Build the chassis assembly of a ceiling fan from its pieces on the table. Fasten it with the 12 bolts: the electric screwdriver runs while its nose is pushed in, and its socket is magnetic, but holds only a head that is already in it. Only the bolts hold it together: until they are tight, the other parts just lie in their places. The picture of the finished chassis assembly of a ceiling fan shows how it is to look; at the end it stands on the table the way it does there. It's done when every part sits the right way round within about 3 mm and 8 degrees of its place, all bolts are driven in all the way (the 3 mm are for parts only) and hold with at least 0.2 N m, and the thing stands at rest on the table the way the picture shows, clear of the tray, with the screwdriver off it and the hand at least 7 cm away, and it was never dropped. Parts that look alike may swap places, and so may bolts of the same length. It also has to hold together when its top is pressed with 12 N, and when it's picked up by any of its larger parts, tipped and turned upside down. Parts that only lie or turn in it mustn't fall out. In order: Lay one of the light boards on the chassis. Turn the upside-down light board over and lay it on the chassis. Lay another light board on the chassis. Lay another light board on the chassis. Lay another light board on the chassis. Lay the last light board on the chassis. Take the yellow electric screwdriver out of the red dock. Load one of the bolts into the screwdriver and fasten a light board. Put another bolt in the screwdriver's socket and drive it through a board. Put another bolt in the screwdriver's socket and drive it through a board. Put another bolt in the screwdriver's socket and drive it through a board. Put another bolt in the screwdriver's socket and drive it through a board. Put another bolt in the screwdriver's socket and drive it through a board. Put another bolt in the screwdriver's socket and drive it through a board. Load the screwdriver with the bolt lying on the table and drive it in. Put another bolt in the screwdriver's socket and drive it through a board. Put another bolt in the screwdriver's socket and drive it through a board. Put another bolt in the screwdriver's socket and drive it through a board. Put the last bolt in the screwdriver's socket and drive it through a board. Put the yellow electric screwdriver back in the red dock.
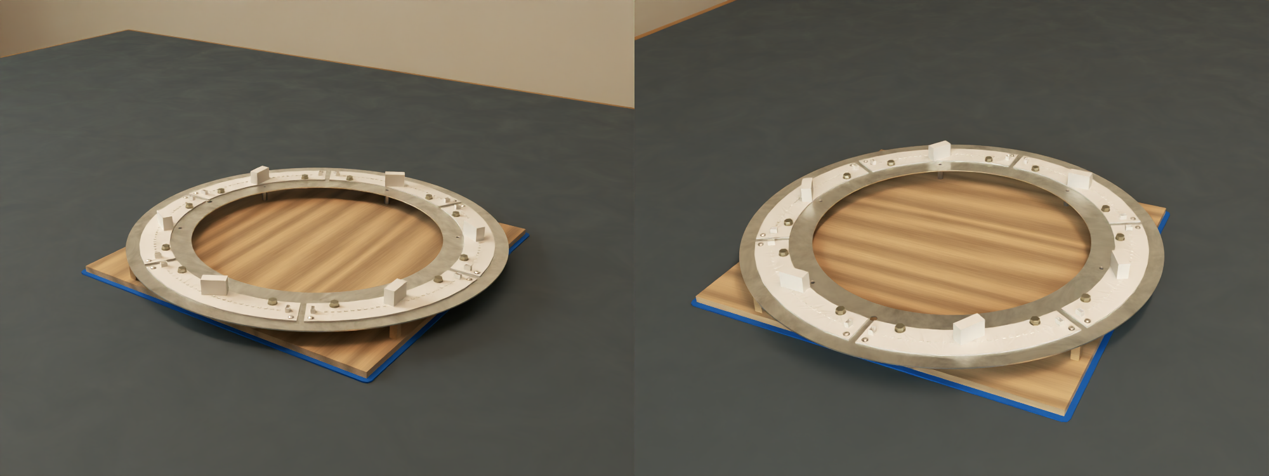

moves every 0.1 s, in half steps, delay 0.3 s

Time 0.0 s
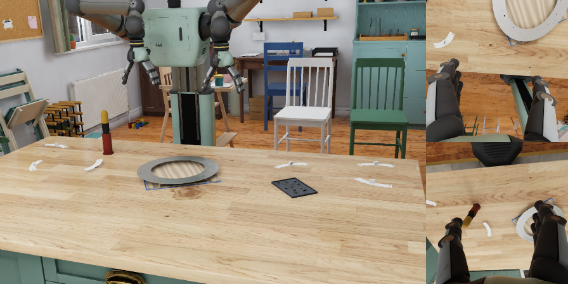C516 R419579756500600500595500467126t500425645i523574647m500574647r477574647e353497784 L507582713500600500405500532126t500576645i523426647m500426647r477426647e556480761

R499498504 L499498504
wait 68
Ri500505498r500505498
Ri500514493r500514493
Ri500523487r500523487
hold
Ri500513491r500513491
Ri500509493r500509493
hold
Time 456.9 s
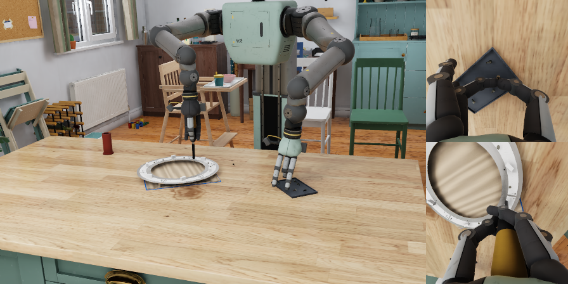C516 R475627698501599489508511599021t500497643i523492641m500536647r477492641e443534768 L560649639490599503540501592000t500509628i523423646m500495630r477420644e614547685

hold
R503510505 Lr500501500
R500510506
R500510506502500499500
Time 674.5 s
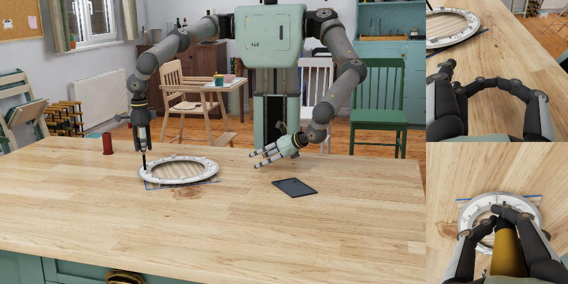C516 R432626669502600499476501597023t500493645i523500645m500533648r477500645e468538735 L546643684430549552560500580000t500509629i523422645m500495630r477422645e631569703

R503508513
R503510513t500504498
R503510513502502500500
R503510513i500503502m500494499
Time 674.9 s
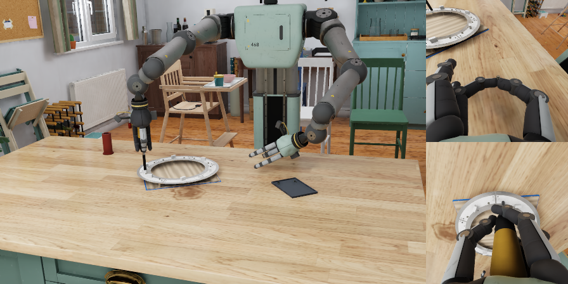C516 R432627669500600502476498597023t500492645i523499644m500533648r477501646e470538734 L546643684430549552560500580000t500509629i523422645m500495630r477422645e631569703

Rt500505498
hold
R503508511
hold
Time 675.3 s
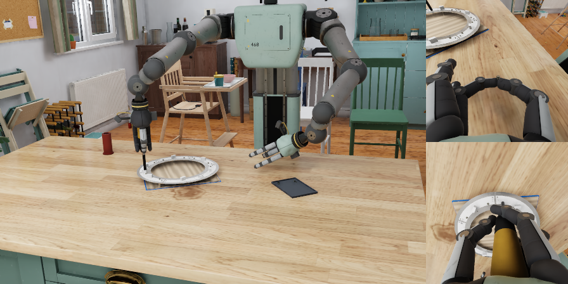C516 R432627669500600502476498597024t500491645i523499644m500533648r477501646e470539734 L546643684430549552560500580000t500509629i523422645m500495630r477422645e631569703

Ri500500499
hold
Rt500512494i500498498m500492498r500497498
Rt500521489i500495497m500486497r500492496
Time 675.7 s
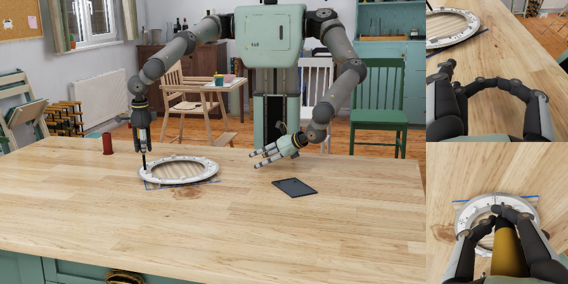C516 R431627669499600502476498597023t500492645i523498644m500533648r477501646e470539734 L546643684430549552560500580000t500509629i523422645m500495630r477422645e631569703

Rt500527483i500493496m500481496r500489494
Ri500496498m500480495
Ri500501501m500478495
hold
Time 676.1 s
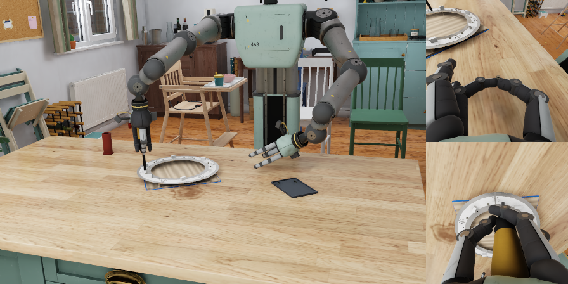C516 R432627668500600502476498597022t500494645i523492640m500533648r477497643e470539734 L546643684430549552560500580000t500509629i523422645m500495630r477422645e631569703

hold
hold
hold
hold
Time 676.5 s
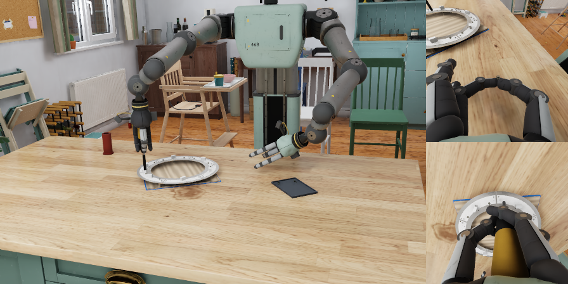C516 R432627668500600502476499597021t500495644i523492640m500534648r477490640e470539734 L546643684430549552560500580000t500509629i523422645m500495630r477422645e631569703

hold
hold
hold
hold
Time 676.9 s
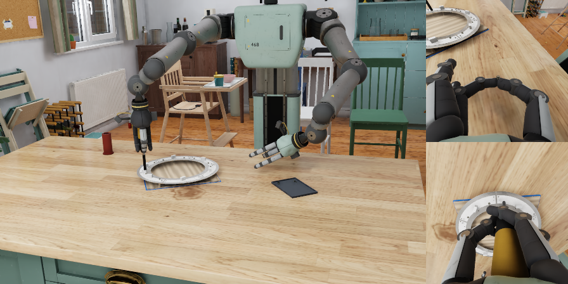C516 R432627668500600501477499597021t500495644i523492640m500534648r477490640e470539734 L546643684430549552560500580000t500509629i523422645m500495630r477422645e631569703

hold
hold
Ri500501501
hold
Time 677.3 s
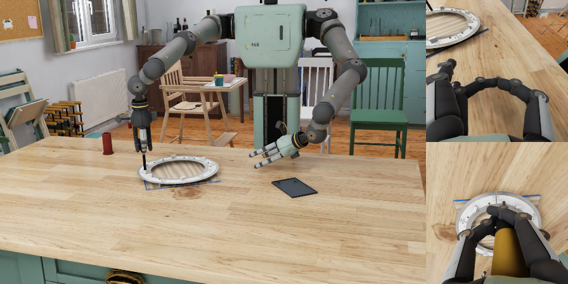C516 R432627668500600501477499597021t500495644i523493641m500534648r477490640e470539734 L546643684430549552560500580000t500509629i523422645m500495630r477422645e631569703

hold
hold
hold
hold
hold
hold
hold
hold
hold
Rt500525483i500501501
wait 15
R500506516i500501501
R500502516
R500496516 L497496503
R502490517
R509480521502498499500e482476506 L497494505
R522470526499496496500e451450521 L496492507
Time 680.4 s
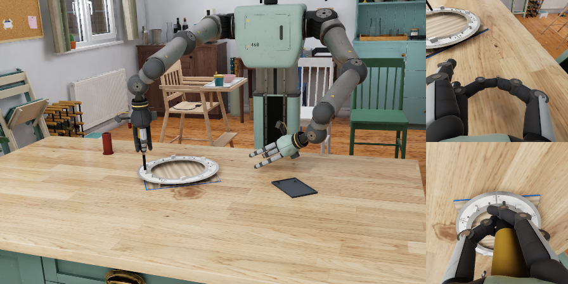C516 R432626668501600501476499597021t500495644i523493641m500534648r477490640e470538734 L546643684430549552560500580000t500509629i523422645m500495630r477422645e631569703

R543466534498494491500 L498492510
R556468533492490490500t500524484m500476494 L498492508
R568478534491484487500t500523484i500499499 L498496508
R582480533485480484500 L495492505
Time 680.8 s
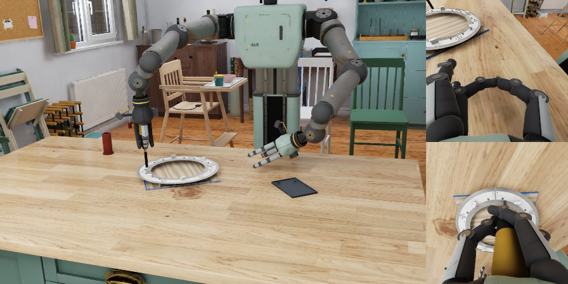C516 R436622671504600500474501597021t500496644i523494642m500535648r477490640e458528740 L545642684430549552560500580000t500509629i523422645m500495630r477422645e631568703

R596482537482480481500 L497494505
R599482540482480481500 L497494505
R601482540480478481500 L496492507
R600482538480478482500m500475494 L496490507
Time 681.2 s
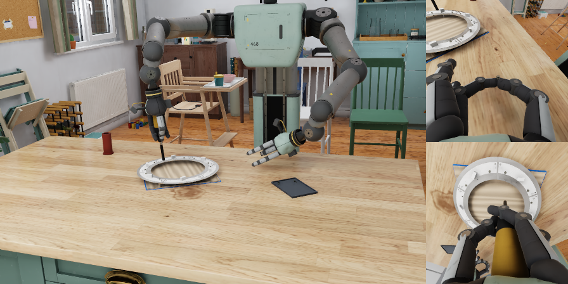C516 R453618677514598490463515592021t500496643i523493641m500535648r477490640e440525756 L544641685430549552560500580000t500509629i523422645m500495630r477422645e632569703

R598482537478480482500t500523485 L497492505
R600484538478480482500 L495492505
R597486539477480484500 L494492507
R599486540475480483500 L496492507
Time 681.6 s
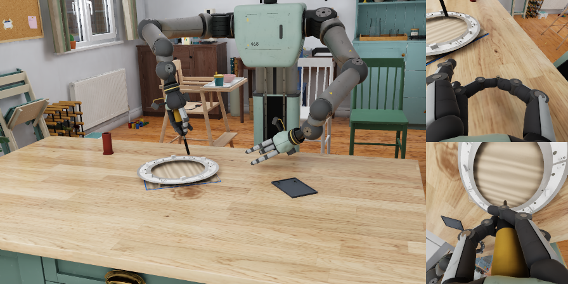C516 R477614686531592477451536579021t500497643i523493641m500535648r477490640e430527769 L543640686430549552560500580000t500509629i523422645m500495630r477422645e633569704

R599486540475480483500 L497492505
R597486539475482485500t500522485 L497492505
R600486538474482487500 L497492505
R596488535474484487500 L499494506
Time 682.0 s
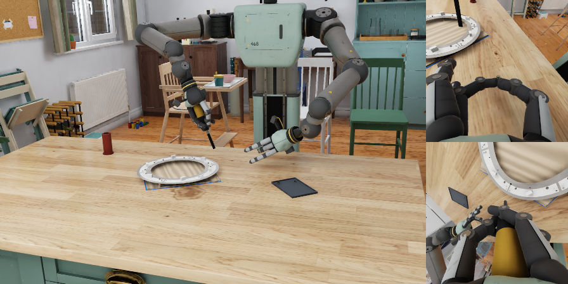C516 R499611694545583466446555563021t500497643i523494641m500535648r477490640e426532778 L541638687430549552560500580000t500509629i523422645m500495630r477422645e633569704

R587490530476486490500 L499494504
R569494522482490491500e503518497 L499496504
R550498513487492495500 L499496504
R532502506493496496500
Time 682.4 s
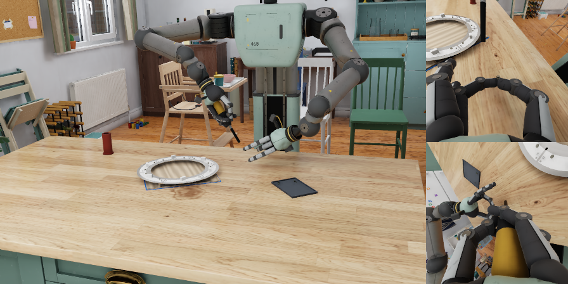C516 R516609700554573458444568547021t500497643i523494641m500536648r477490640e425538781 L541637687430549552560500580000t500509629i523422645m500495630r477422645e634569704

R516502502
R505500503
hold
R501498502
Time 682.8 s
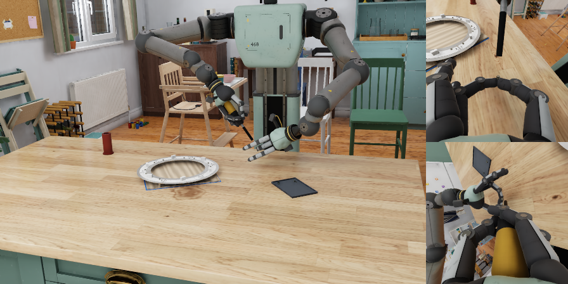C516 R524609701558568456445573541021t500497643i523494641m500536648r477490640e426540780 L540637687430549552560500580000t500509629i523422645m500495630r477422645e634569704

hold
hold
hold
hold
hold
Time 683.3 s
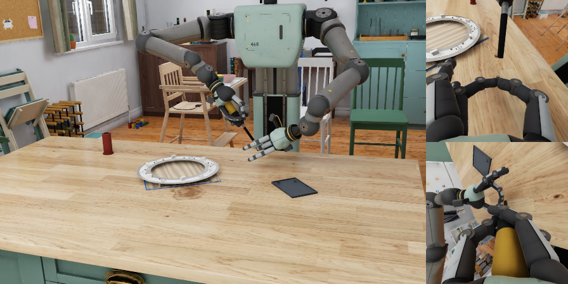C516 R524610701558568456445573541021t500497643i523494641m500536648r477490640e426540780 L540637688430549552560500580000t500509629i523422645m500495630r477422645e634569704

hold
hold
Rt500521486
Rm500474493
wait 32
Rt500521487 L499498504501500502500
L491498512504502507500
L483496518505502512500
L483490518504502509500
L488484514
L492484508
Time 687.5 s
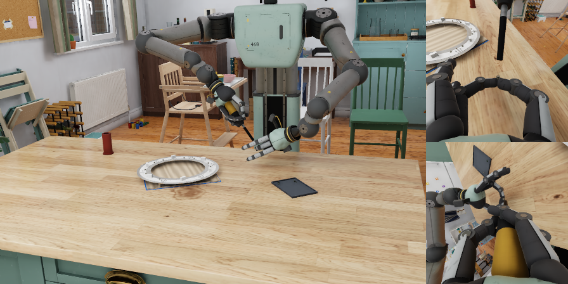C516 R524610701558568456445573541021t500497643i523494641m500536648r477490640e426540780 L538637689428544554560501580000t500509629i523422645m500495630r477422645e632571704

L496488507
L496490507
L497490505
Rt500520487 L497490505
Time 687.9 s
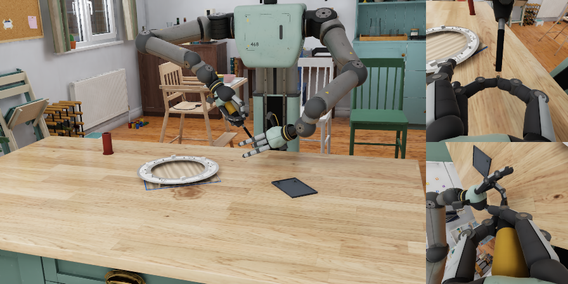C516 R524609701558568456445573541021t500497643i523494641m500536648r477490640e426540780 L536634691428543555561501579000t500509629i523422645m500495630r477422645e633571705

L499492506
L499496506
L497498505
hold
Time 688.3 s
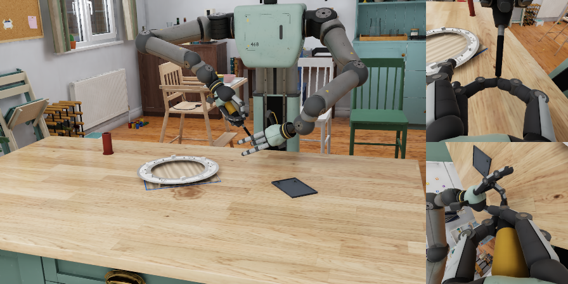C516 R524609701558568456445573541021t500497643i523494641m500536648r477490640e426540780 L535633692428543555561501579000t500509629i523422645m500495630r477422645e634571705

R502500500500502500500 L499500506499500498500
R500498498508512494500 L501498504493500488500
R501498496516522487500 L501494504485500480500
R499496496518528486500 L501492502480500474500
